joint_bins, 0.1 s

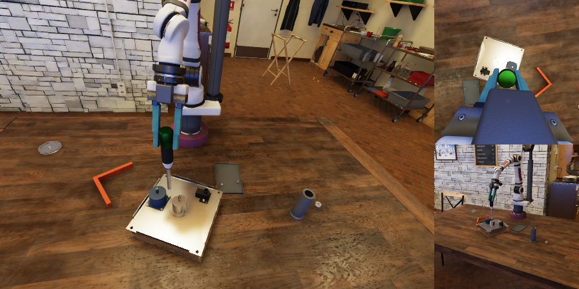R joints 13 1 115 -14 50 -12, 374 -87 1023, 34 -8 -94, -24 -97 0, 34. Camera 755 -66 1329, -75 20 -62, 17 98 11

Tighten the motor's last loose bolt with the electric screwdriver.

128 129 131 130 123 129 2
